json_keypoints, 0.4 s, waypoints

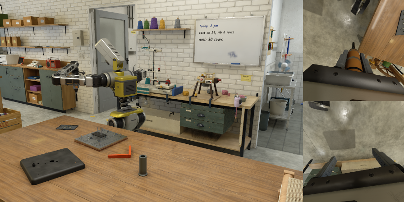R 377 -239 145, 11 -23 -97, 91 40 0, 110. L 366 241 262, 0 0 -100, -36 93 0, 36. Base. Camera -1697 1245 666, 71 -67 -24, -69 -73 0
{"right": {"points": [363.9, -211.2, 260.9, 317.3, -265.3, 144.7, 436.1, -212.9, 145.2]}, "left": {"points": [366.7, 241.3, 382.1, 356.1, 267.2, 262.1, 376.4, 215.2, 262.1]}, "base": [0.0, 0.0, 0.000]}

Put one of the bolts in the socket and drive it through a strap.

{"right": {"points": [372.8, -195.2, 261.1, 328.7, -251.6, 145.0, 444.9, -193.8, 145.3]}, "left": {"points": [355.5, 257.7, 382.9, 351.1, 266.7, 262.9, 359.2, 248.4, 263.0]}, "base": [3.2, 0.0, 0.091]}
